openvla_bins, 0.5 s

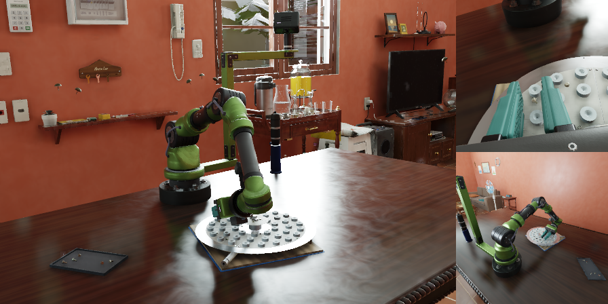R -17 155 1228, -38 23 89, 90 -12 42, 24. Camera 1228, -3 -98 -21

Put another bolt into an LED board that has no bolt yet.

101 111 108 115 119 106 66
